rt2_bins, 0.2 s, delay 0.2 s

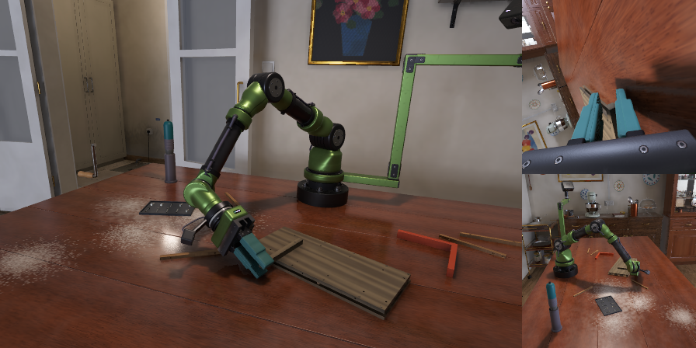R 503 -46 25, 33 81 -49, -18 -45 -87, 21. Camera 1030 119 371, -91 -30 -27, -32 95 3

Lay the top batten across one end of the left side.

0 128 128 128 122 130 128 197
